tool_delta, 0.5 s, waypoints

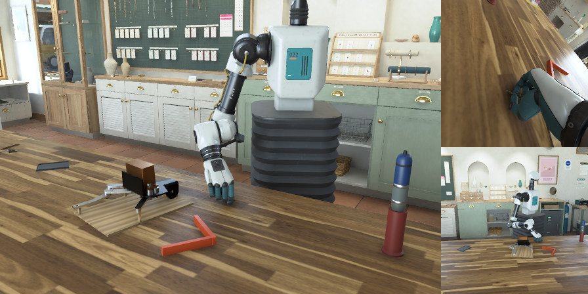R 19 478 1080, 10 99 3, 29 0 -96, 0, tips 18 39 106, 19 55 107, 7 45 64, -10 42 57, -21 41 52. Base. Camera 474, 0 27 96, 100 0 0

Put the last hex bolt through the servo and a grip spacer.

R509500315499498502501t501505498i501495498m500500499r500501499l500501499 B500500500
